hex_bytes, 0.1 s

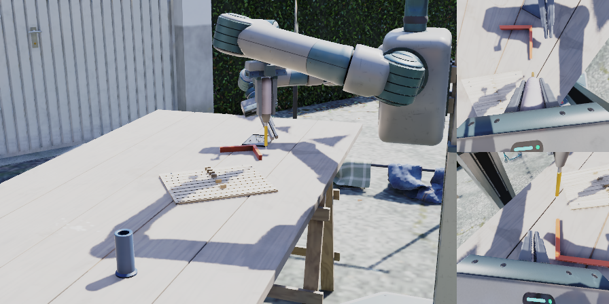R 154 555 2018, 33 67 -66, -94 28 -19, 5. L 117 429 1865, 0 100 0, 96 0 28, 35. Base. Camera 618, 0 29 96, 100 2 0

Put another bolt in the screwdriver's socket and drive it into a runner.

72E8287917C06D398BF0A7AE7318527FD804743FFF800800800
